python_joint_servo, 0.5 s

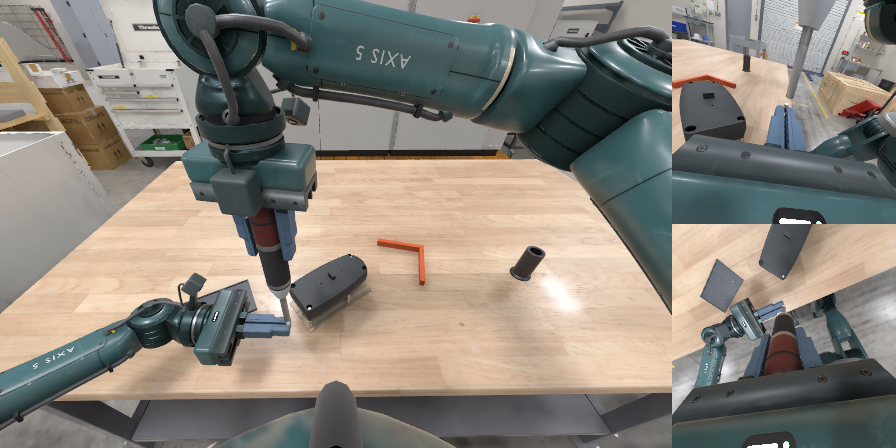R joints 110 1 -79 93 -69 99 -74, 330 78 1069, 0 0 -100, -17 -99 0, 34. L joints 16 60 -46 115 -33 45 -100, 330 89 880, 0 -100 -6, -100 0 0, 2. Torso joints 337. Base. Head 0 39. Camera 115 0 1276, 78 0 -63, 0 -100 0
right.servo_j([1.914, 0.024, -1.379, 1.631, -1.210, 1.736, -1.300])
right.gripper.move(0.034)
left.servo_j([0.285, 1.056, -0.810, 2.009, -0.581, 0.792, -1.747])
left.gripper.move(0.002)
torso.move(0.337)
base.move(0.000, 0.000, 0.000)
head.move(0.000, 0.679)

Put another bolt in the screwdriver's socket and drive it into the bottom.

right.servo_j([1.899, 0.024, -1.392, 1.641, -1.226, 1.722, -1.296])
right.gripper.move(0.000)
left.servo_j([0.286, 1.056, -0.810, 2.009, -0.581, 0.793, -1.746])
left.gripper.move(0.005)
